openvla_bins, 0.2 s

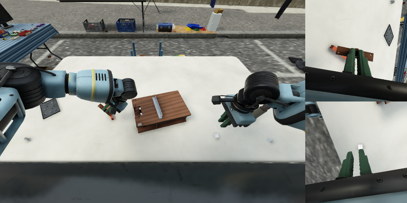R 301 90 467, 1 62 79, -1 -79 62, 14. L -250 43 587, -69 47 55, -68 -68 -27, 7. Base. Camera 604, 0 -62 -78

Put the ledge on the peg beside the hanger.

128 128 128 128 128 128 32 153 123 125 90 148 150 0 128 128 128
